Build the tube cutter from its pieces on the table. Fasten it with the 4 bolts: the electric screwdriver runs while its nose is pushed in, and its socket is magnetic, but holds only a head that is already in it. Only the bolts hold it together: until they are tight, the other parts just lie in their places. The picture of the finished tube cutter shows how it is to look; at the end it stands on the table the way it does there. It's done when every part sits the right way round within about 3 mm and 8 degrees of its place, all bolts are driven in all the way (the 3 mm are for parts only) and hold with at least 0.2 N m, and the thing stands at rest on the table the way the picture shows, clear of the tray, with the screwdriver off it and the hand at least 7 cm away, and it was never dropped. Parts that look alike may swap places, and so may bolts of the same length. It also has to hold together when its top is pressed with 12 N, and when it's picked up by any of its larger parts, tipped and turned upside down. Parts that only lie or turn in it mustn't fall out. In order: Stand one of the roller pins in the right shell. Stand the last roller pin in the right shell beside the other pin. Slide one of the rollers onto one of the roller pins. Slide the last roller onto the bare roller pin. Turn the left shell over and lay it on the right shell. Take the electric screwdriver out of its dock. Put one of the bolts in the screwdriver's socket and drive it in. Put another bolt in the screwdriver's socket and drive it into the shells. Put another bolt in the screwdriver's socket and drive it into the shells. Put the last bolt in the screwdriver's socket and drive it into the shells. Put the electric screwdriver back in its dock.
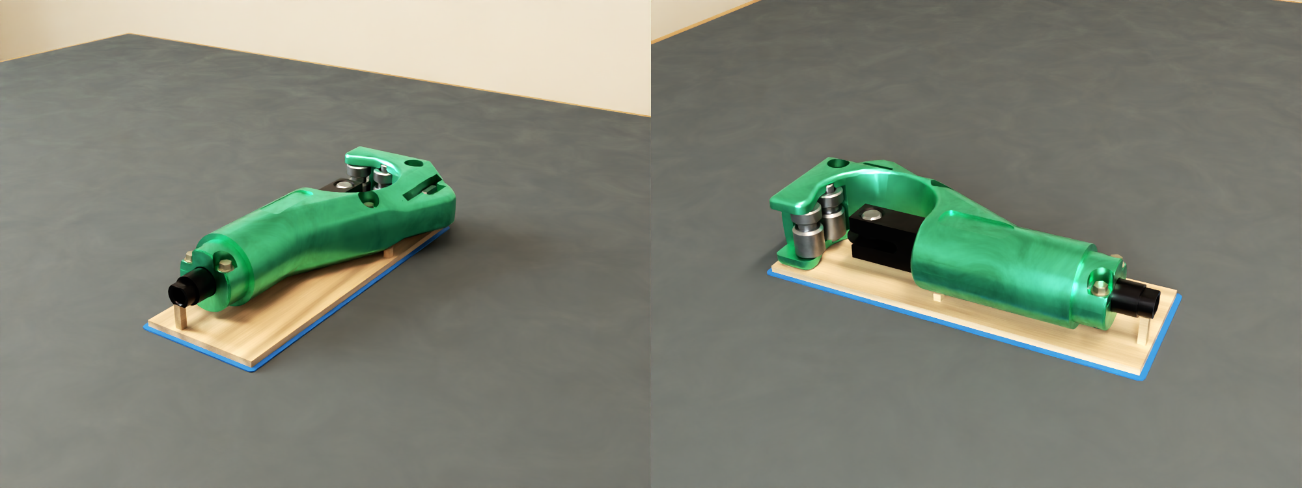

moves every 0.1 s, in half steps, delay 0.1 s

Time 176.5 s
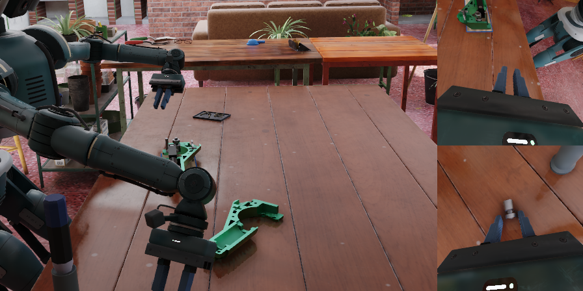C521 R470656446473582449412500547029e416594502 L446638698476557421404500530015e385596742

hold
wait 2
R500500500
R501494498
R500482500
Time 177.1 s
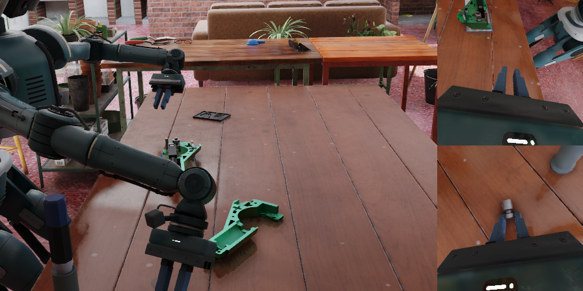C521 R470656446473582449412500547021e416594502 L446638698475557421404500530015e385596742

R498468508
R495458520503502499500
R494456538505504498500
R493460557509506496500
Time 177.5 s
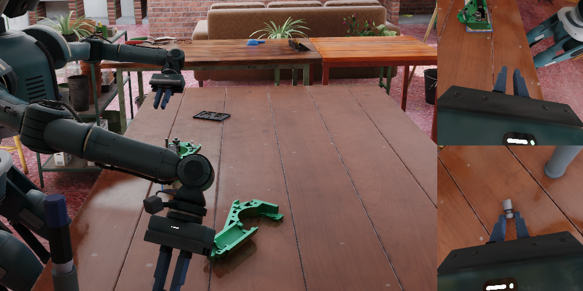C521 R470649448473583450412500548021e413590499 L446638698475557421404500530015e385596742

R490472578512508495500
R484482593513510493500
R484490606514510494500e472480479
R484494611515510492500 Le500504500
